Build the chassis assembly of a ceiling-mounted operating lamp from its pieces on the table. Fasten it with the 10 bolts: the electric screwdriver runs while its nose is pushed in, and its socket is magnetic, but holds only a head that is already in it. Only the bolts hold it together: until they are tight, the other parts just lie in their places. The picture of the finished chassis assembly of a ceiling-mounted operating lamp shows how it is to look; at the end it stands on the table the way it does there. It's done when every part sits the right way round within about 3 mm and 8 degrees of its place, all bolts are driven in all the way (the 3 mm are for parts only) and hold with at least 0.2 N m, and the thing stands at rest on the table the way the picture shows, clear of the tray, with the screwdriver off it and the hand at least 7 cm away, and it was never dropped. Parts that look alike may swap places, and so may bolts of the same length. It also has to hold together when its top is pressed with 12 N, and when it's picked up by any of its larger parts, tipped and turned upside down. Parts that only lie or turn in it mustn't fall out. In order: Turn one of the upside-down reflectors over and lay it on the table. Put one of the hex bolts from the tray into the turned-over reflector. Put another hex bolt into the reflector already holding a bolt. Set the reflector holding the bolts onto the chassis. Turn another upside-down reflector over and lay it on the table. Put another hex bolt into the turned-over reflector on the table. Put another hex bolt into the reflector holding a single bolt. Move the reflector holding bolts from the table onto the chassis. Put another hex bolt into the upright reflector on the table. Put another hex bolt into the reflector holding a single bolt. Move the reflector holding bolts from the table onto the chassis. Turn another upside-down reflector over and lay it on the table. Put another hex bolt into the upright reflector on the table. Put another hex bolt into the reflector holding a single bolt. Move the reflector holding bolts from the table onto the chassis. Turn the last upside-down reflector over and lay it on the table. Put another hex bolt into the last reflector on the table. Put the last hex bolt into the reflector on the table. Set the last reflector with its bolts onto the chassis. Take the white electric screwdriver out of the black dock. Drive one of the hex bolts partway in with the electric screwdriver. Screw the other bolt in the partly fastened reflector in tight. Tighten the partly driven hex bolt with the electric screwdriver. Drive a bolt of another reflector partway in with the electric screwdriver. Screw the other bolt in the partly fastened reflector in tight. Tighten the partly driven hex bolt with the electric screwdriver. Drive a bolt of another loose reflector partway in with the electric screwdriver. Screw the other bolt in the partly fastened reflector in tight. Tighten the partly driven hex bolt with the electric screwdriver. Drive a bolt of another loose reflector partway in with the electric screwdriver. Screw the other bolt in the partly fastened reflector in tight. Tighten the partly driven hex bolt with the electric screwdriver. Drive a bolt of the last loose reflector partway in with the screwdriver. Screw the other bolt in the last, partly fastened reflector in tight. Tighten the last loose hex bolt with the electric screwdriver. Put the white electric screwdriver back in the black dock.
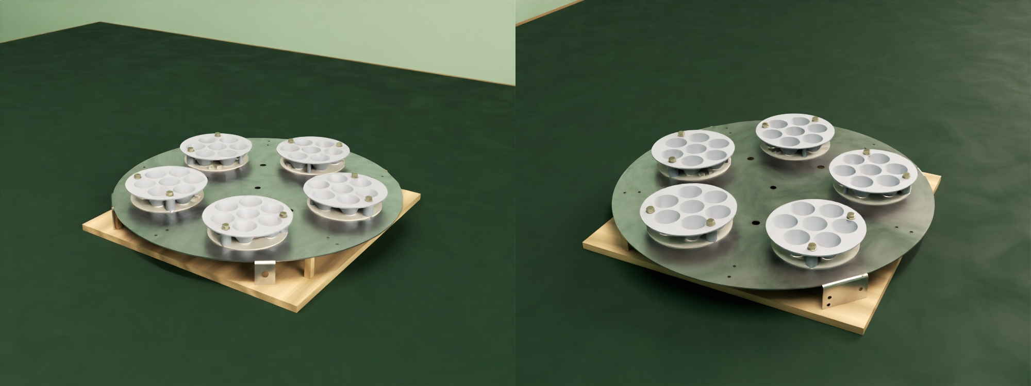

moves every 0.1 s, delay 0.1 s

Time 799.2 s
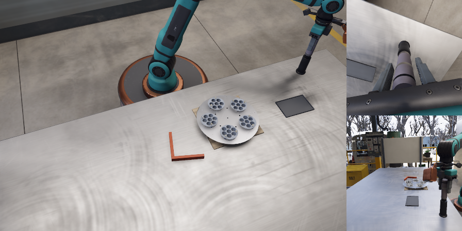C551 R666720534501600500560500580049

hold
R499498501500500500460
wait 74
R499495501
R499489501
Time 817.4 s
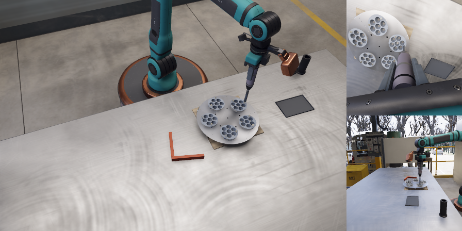C551 R583708472501600499560501580033

hold
hold
hold
hold
hold
hold
hold
hold
hold
hold
hold
hold
hold
hold
R499500501
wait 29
R499501501
R499502501
hold
R499502501
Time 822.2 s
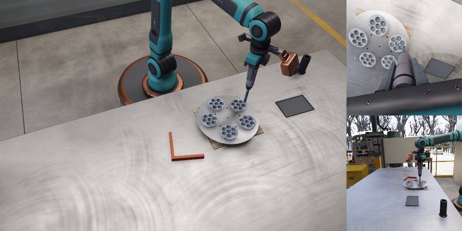C551 R583709472501600499560501580033

hold
R500502501
hold
R499501501
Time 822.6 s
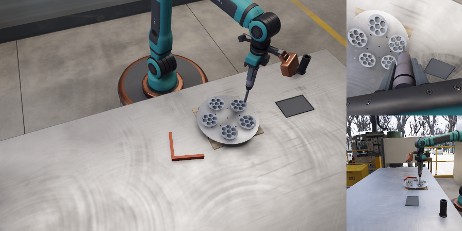C551 R583709472501600499560501580033

hold
R499502501
R499502501
hold
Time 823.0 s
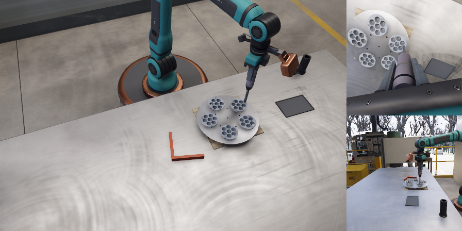C551 R583710472501600499560501580033

R499502501
R499503501
hold
hold
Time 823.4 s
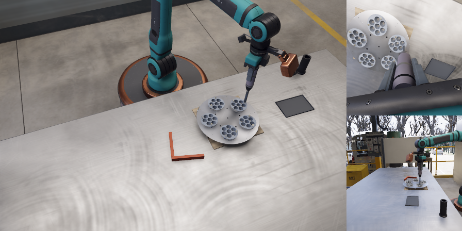C551 R583710472501600499560501580033

R499502501
hold
hold
hold
